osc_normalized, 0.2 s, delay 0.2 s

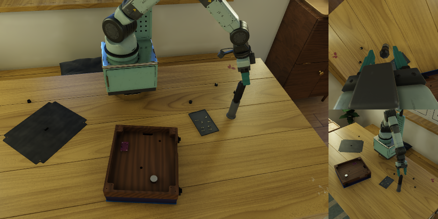R 281 485 253, 14 35 -93, 93 -37 0, 54. Camera 1063 -76 973, -66 17 -73, 20 98 5

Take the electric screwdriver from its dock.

[0.000, 0.001, -0.068, 0.000, 0.000, 0.000, -0.15]
